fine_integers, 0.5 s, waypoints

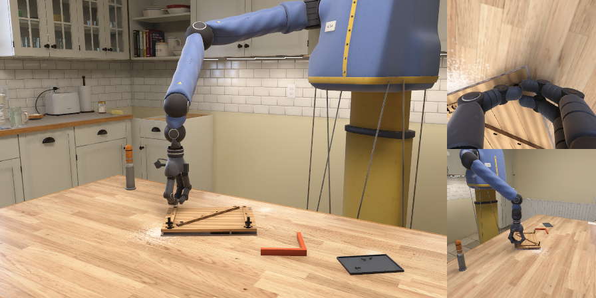R 854 -119 47, 0 0 -100, -82 -57 0, 0, tips 0 -10 159, 15 8 160, -15 6 160. Base. Camera 1483 1174 523, -53 -83 -19, -84 54 0
85435,-11896,4691,27792,-14641,-43,0,0,-998,15852,1517,829,16016,-1517,605,15951,0,0,0

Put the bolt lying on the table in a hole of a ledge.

85457,-11922,4269,27794,-14641,-36,0,0,-877,15794,1517,657,15911,-1517,584,15953,-1,1,2
